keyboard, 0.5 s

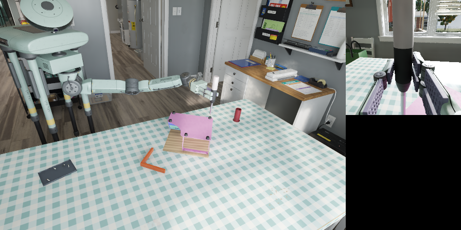R 233 500 1046, 55 1 -84, -84 0 -55, 30. Base. Camera 777, 2 52 85, 100 -3 0

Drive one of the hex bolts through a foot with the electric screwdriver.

> a2 f13 s1 x30
